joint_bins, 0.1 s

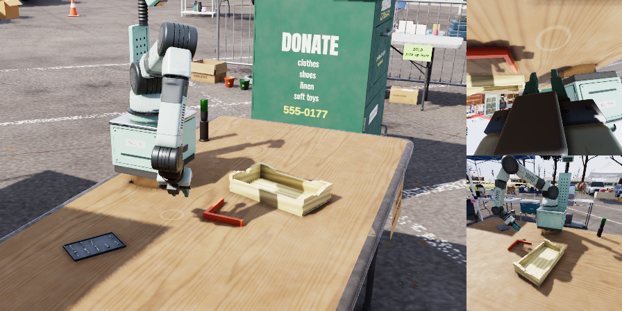R joints 43 57 -13 108 28 62 -4, 228 -244 87, -18 66 -73, -96 -27 0, 28. Camera 987 -1631 770, -37 87 -34, 92 39 2

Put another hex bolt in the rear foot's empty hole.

131 127 124 125 121 121 120 77
